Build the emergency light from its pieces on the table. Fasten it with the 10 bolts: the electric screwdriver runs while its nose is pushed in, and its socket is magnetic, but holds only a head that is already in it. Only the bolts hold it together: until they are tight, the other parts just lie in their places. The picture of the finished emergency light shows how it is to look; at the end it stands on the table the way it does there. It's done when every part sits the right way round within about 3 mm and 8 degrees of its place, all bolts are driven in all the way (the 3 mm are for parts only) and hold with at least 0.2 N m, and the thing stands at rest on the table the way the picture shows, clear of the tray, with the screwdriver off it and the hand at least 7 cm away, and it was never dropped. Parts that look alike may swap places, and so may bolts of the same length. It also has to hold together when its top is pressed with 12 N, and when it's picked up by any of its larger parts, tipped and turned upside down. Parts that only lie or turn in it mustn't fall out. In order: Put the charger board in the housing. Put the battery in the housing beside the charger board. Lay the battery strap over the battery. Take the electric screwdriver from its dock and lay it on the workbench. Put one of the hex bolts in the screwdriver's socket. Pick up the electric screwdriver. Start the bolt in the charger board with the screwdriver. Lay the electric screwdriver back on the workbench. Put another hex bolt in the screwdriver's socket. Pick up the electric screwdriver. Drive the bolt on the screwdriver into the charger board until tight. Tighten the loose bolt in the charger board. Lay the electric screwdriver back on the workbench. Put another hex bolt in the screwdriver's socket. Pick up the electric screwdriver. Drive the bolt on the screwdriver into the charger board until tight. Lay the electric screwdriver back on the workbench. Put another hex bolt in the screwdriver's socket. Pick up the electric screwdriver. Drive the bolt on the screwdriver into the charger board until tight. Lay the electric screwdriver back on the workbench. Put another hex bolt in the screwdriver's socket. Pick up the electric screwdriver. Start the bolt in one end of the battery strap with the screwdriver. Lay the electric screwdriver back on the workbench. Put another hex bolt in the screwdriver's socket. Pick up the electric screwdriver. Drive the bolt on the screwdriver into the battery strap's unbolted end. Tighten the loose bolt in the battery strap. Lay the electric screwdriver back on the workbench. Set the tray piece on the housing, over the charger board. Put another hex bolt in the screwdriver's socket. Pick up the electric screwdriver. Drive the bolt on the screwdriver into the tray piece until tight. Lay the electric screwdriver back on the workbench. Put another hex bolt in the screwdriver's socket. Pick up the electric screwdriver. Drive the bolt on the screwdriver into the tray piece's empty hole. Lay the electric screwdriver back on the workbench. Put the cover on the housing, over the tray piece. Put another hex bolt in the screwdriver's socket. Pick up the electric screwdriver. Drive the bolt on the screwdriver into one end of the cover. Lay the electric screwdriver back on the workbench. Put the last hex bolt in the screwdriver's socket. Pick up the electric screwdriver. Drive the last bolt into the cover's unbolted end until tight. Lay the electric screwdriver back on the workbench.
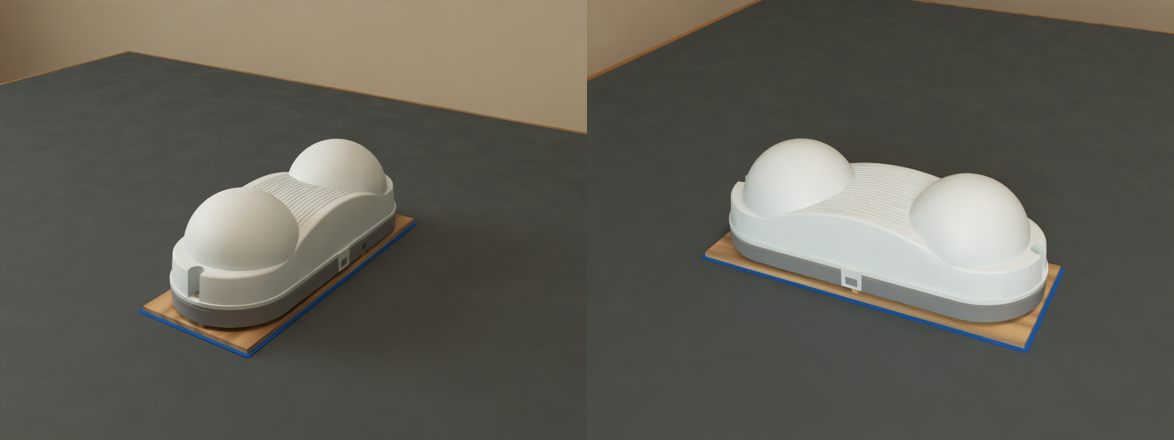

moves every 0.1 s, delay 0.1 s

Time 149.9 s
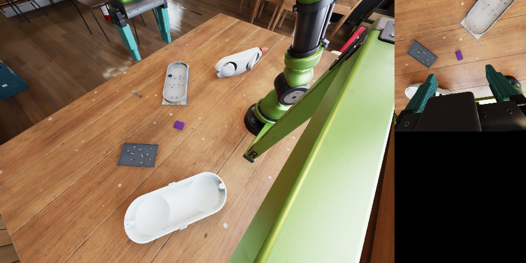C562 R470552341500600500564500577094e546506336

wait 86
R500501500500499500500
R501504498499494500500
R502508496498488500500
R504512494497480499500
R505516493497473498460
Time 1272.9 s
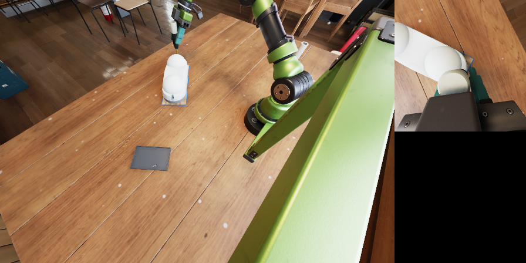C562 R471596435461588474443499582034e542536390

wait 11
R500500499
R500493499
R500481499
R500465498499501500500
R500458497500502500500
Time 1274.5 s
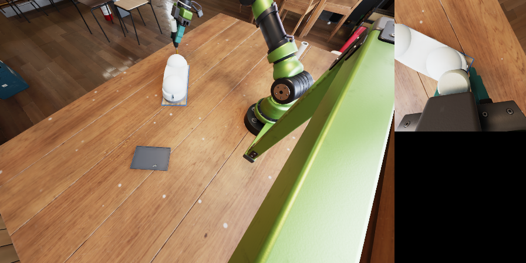C562 R471592434461588473443500582034e542536389

R500455495500503500500
R500454490500507500500
R500456484500511499500
R500464476500515498500
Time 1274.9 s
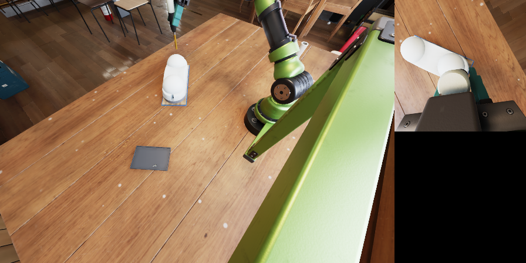C562 R471573431460588476448500586034e543531385

R500474468501520498500
R502485461502523496500
R504495456501525494500
R504502453500526492500
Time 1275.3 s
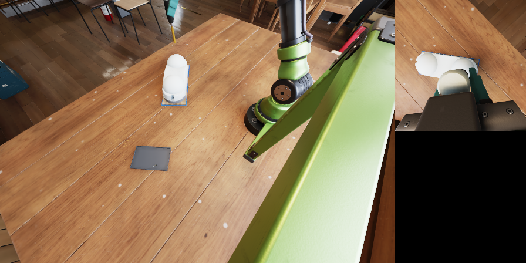C562 R471561418458590489475500597034e549514368

R505507452500525490500
R506510451499523488500
R506511449497521486500
R506513449496520484500
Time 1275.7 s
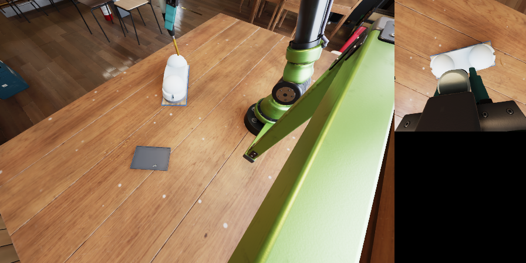C562 R473564396470595504513500599034e554505350

R506516449495519483500
R506519449493516482500
R506520448491514481500
R507520447490513480500
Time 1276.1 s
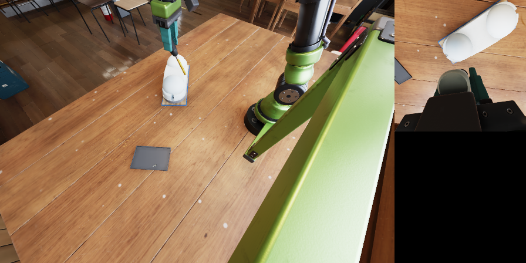C562 R476571373497600501540501592034e550506345

R507520447488512480500
R507521448487510479500
R506522448485508479500
R505522450484507479500
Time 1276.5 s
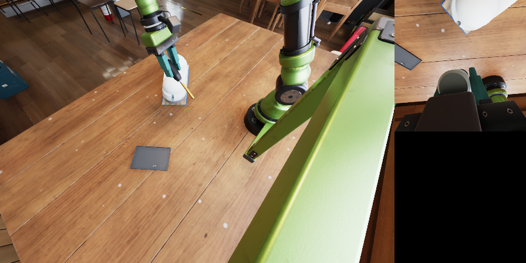C562 R479581350527595482556500583034e539511345

R505522453484505478500
R504523456484504479500
R503525460484503481500
R503526468486502485500
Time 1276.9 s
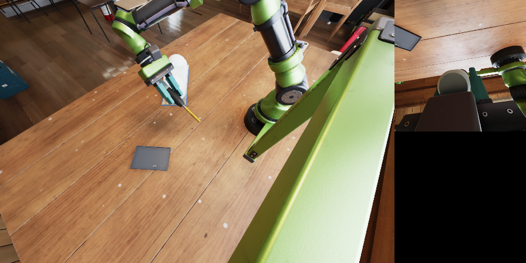C562 R481591329553574458563500578034e524522347

R503526477490502488500
R502524485493501492500
R501522491496500496500
R501521495497500497500
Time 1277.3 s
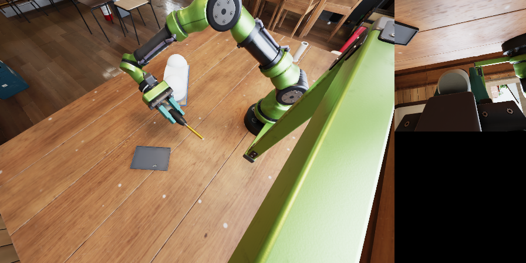C562 R483603317564554446565500576034e514534348

R500521496498500497500
R500521496498500498500
R500521496498500498500
R500522497
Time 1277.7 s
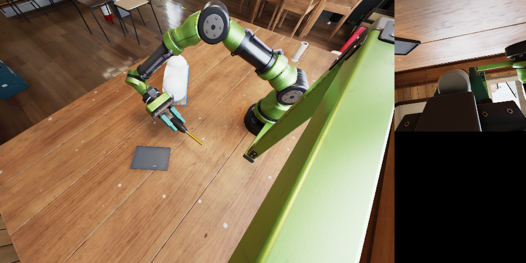C562 R483612315566549444565500576034e509541348

R499523498499501499500
R499523499
R500523500
R500520500
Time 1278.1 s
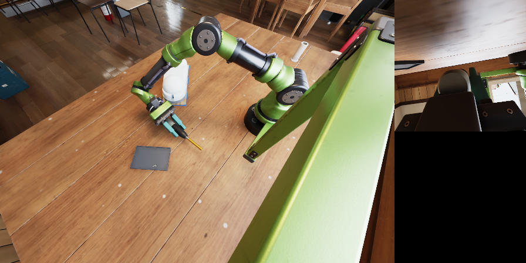C562 R483623314567547442565500576034e506548348

R500514500
R500509500
R500506500
hold
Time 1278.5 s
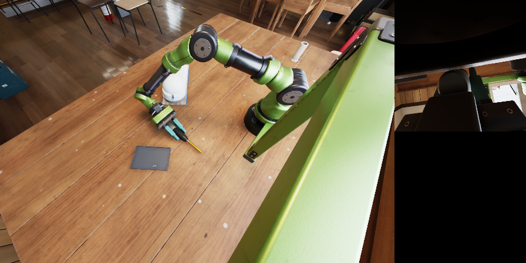C562 R483629314567547442565500576034e504552348

R501506500499499500500
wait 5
R501507500500499500514
hold
hold
R500506499499500500500
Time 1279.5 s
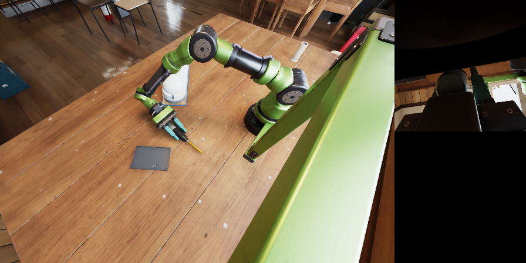C562 R483629315568547443565499576044e504552348

hold
hold
hold
hold
hold
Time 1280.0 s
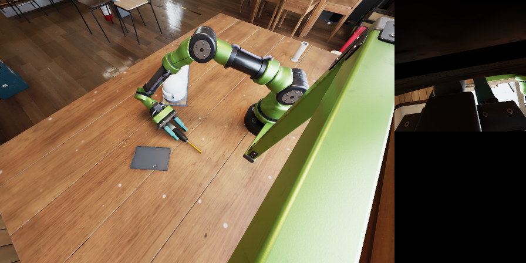C562 R483629315568545443564500576046e504553348

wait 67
R497505497
R495504499
R493501502
R490498505
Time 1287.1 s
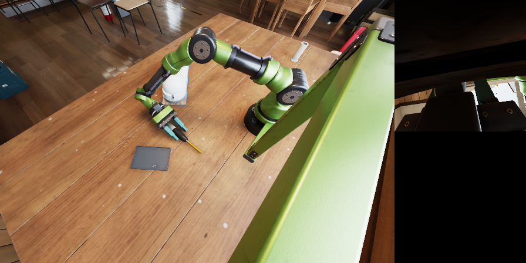C562 R483629315568545443564500577046e504554348

R489495508
R491492508501499502500
R492488507502495503500
R492485504503491505500
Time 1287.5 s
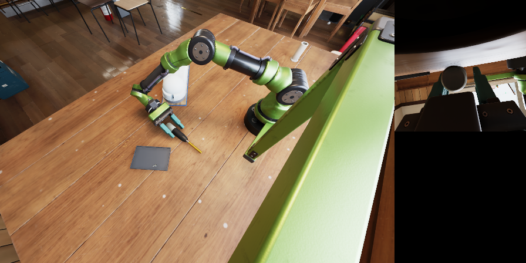C562 R479627318568547443564500577048e504555349

R495483501505484508500
R497481498506478510500
R498482496507473511500
R498484495507470512462
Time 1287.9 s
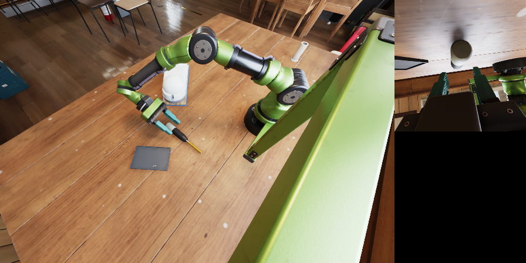C562 R476619318573558463545501590048e504551343

R497486495505469512500
R496487496504469511500
R496489496504468510500
R496490495504467509500
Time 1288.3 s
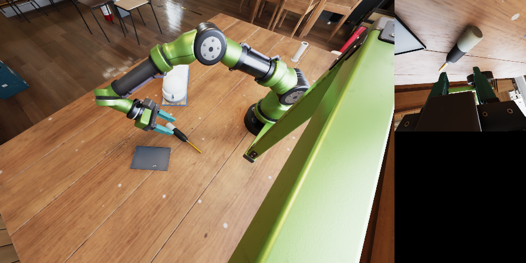C562 R475613316568573503499497600046e507543331

R496491495503467508500
R495493495502467507500
R495494494502467506500
R494495493502467506500
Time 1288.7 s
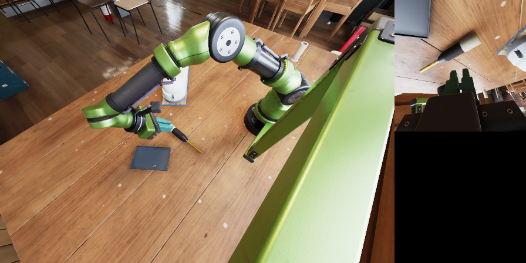C562 R473609314548580537451489587010e512535323

R494496493502467505500
R495497492502467504500
R494498491502467504500
R493499490502467503500
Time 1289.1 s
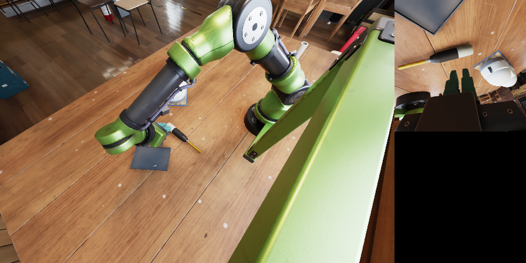C562 R471607311517581556416482551010e519527318

R494499491502467502500
R495500490502466502500
R495502489503466501500
R496503488503467501500
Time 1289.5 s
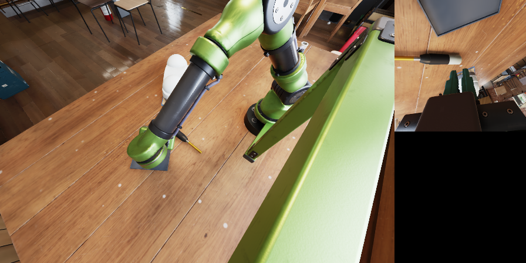C562 R468607307483579559403477502010e526520318

R496504488503467500500
R496505488504467500500
R497507487504467500500e508492509
R497507487504467499500
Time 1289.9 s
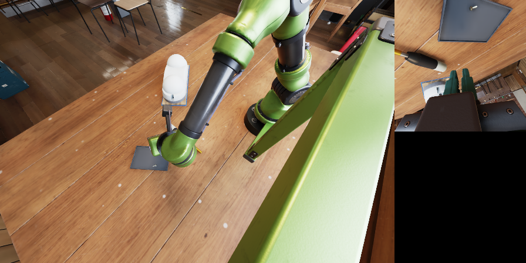C562 R466609302454576546415478452010e532516320

R498508487504467499500
R499509486505467499500
R499510486505467499500
R500511486506467499500
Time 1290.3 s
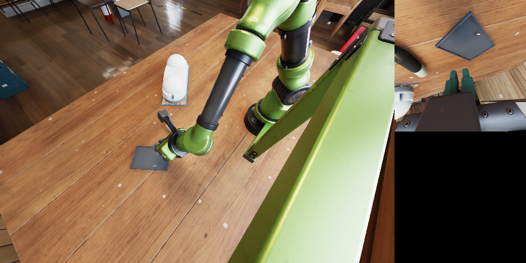C562 R465613295437574523450484415010e535513324

R501513486506467499500
R501515486506468498500
R501517488506471498500
R502517489505474499500
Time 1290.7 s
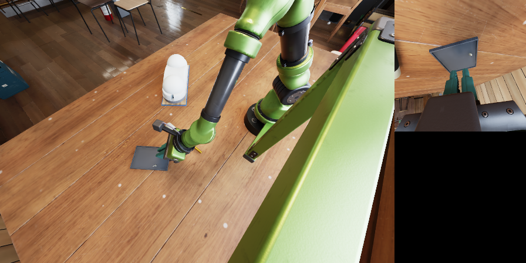C562 R465618289434575497498494400010e534513327

R502514492504480499500
R501509494502487500500
R500505497501494500500
hold
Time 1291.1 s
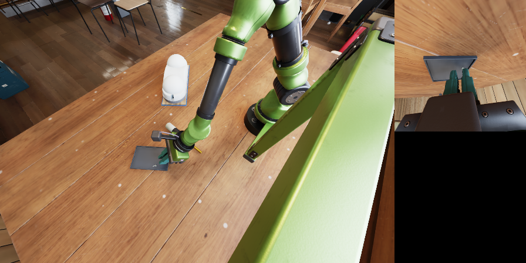C562 R466625285438576481529500404010e529516330

R500500500
hold
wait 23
R499500499
R495502498500499500500
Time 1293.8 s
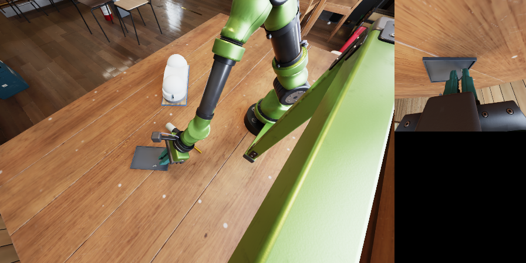C562 R466625285439577481530500405010e529517330

R491503497
R486504496
R483505494
R485506494
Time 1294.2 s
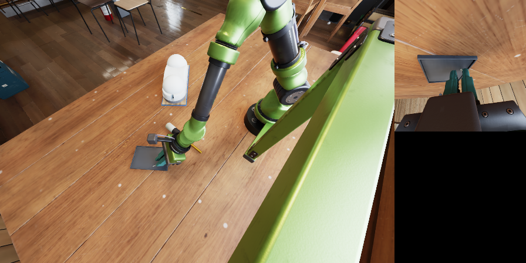C562 R462626284439577480531500405010e526519329

R489505496
R493504498
R497503499
hold
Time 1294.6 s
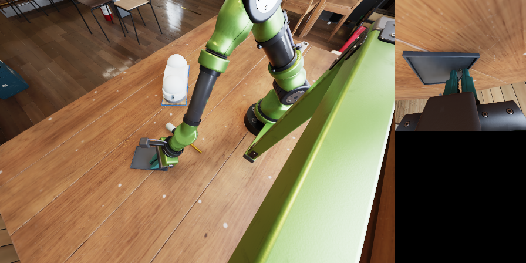C562 R457629282439577480531500405010e523522328

hold
R499500500500500500497
R500500500500500500508
R500500500
R500500500500500500497
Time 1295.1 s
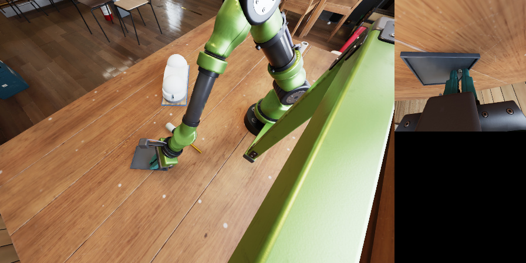C562 R456629282439577480531500405007e522522328

R500500500500500500497
hold
hold
hold
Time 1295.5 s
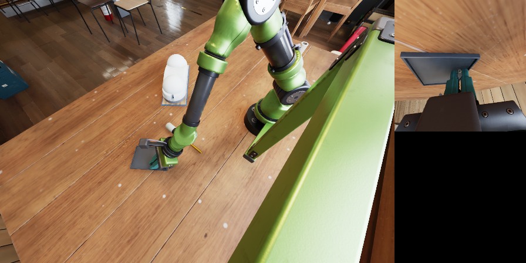C562 R456629282439577480531500405008e522522328

hold
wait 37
R500498500
R500496500
R500493500
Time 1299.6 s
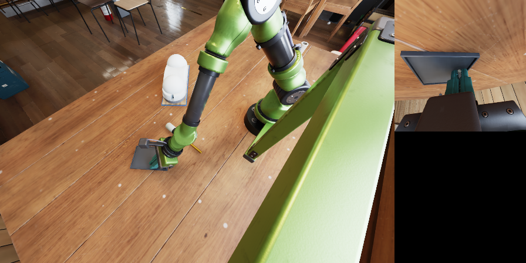C562 R456628282439577480531500405006e523522328

R501492501
R502493503
R502496505500501500500
R503501506
